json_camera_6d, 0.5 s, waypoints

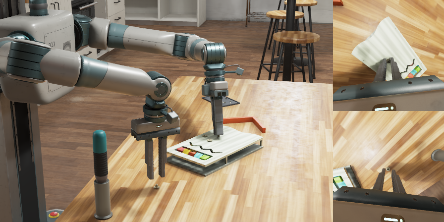R -30 177 1580, 0 94 33, -91 14 -39, 24. L 173 68 1854, 7 100 6, 20 4 -98, 16. Base. Camera 720, -1 -95 -32
{"right": {"position": [-0.030, 0.177, 1.580], "rotation": [0.409, 0.301, -0.861, -0.912, 0.136, -0.386], "gripper": 0.024}, "left": {"position": [0.173, 0.068, 1.854], "rotation": [0.978, -0.075, 0.192, 0.196, 0.043, -0.980], "gripper": 0.016}, "base": [0.000, 0.000, 0.000]}

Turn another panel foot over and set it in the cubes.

{"right": {"position": [-0.030, 0.186, 1.582], "rotation": [0.410, 0.289, -0.865, -0.912, 0.136, -0.387], "gripper": 0.024}, "left": {"position": [0.172, 0.068, 1.854], "rotation": [0.978, -0.075, 0.193, 0.197, 0.045, -0.979], "gripper": 0.000}, "base": [0.000, 0.000, 0.000]}
